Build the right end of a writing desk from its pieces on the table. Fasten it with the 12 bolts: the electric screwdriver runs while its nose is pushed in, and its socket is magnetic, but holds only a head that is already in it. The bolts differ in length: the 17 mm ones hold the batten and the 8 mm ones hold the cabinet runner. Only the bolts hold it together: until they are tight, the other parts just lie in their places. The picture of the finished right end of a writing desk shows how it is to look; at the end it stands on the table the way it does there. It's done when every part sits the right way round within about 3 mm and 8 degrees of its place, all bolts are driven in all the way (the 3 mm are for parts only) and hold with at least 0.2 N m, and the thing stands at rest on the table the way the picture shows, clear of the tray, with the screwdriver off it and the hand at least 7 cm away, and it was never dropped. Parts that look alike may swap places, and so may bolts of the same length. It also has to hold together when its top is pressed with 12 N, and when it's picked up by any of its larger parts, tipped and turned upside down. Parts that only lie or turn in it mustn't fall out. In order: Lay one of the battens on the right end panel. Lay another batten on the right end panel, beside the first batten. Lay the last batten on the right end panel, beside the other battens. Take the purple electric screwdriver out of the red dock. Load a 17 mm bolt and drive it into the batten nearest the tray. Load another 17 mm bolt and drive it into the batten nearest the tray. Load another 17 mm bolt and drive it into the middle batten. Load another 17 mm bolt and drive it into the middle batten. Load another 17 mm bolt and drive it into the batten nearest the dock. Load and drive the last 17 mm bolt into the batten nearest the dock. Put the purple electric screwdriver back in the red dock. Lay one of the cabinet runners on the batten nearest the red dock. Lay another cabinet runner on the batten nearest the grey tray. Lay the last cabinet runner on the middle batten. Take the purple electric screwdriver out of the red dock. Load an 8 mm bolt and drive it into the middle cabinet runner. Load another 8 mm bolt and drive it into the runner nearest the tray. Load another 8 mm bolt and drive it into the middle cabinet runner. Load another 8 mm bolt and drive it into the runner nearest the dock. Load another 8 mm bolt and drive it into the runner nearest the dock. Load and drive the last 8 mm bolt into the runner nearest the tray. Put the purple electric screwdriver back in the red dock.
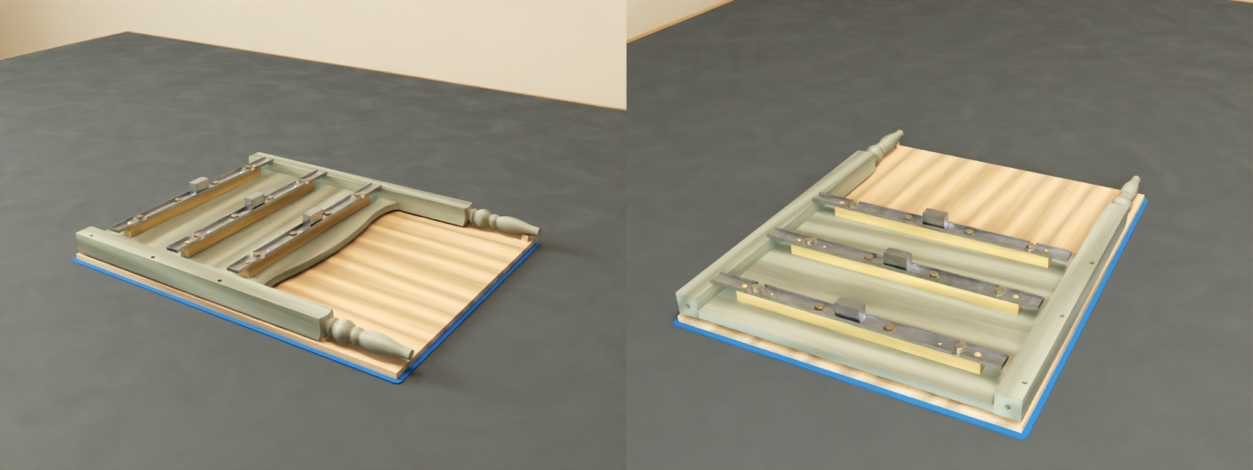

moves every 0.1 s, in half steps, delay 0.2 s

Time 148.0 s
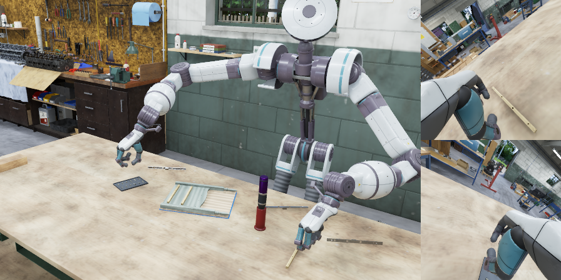C519 R409674658500600500418500442007t524539633i527578635m509554593e462586780 L591697538498600499575502566024t524474634i525413635m509446593e712647611

L485504504500552504500t500495500i500504500
L487504505501552503500t500494500i500502500
L486504507501554503500t501501499i501506498m500500499
L486504507501554503500t501493496i502512494m500500496
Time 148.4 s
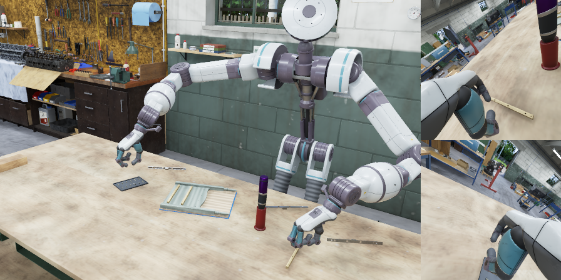C519 R409674658500600500418500442007t524539633i527578635m509554593e462586780 L588699539496600500594504533012t524465633i526421636m509446593e713640605

L484504506501552503500t502485493i504518491
L484506506501552503500m500500496
L485506504501550503500t499503503i498490505m500500503
L485512504501544503500i497486507
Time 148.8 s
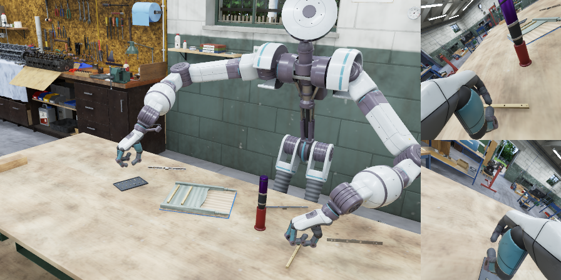C519 R409674658500600500418500442007t524539633i527578635m509554593e462586779 L585700541494600501600506495000t525455629i529436629m509446589e707638599

L485518504500538500500i497487506
L489522506500526500500
L491522505500514500500
L494524504
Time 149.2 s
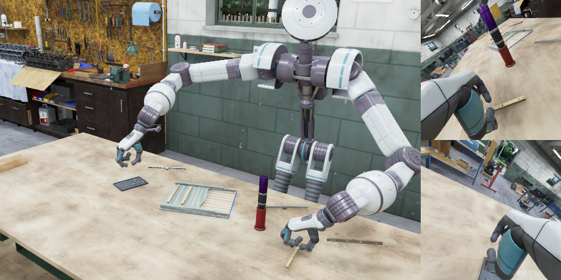C519 R409674658500600500418500442007t524539633i527578635m509554593e462586779 L582703542494600503593507465006t524461633i527423635m509446592e697639596

L495516502
L498508499
hold
hold
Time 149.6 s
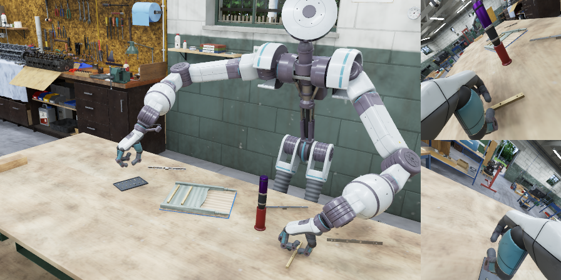C519 R409674658500600500418500442007t524539633i527578635m509554593e462586780 L581707542494600503592507462007t524462633i527423635m509446593e693641596

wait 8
L502504501
L504508502500502500500
L504510500
L504512500
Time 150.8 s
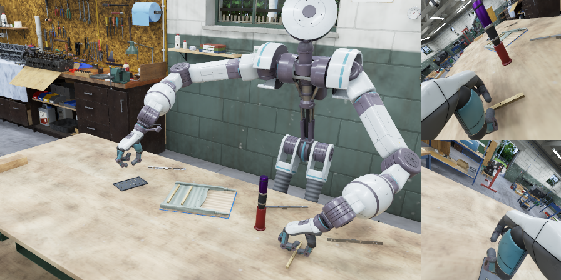C519 R409674658500600500418500442007t524539633i527578635m509554593e462586780 L581707542494600503592507462007t524462633i527423635m509446593e693641596

L504510500501500498500
hold
hold
hold
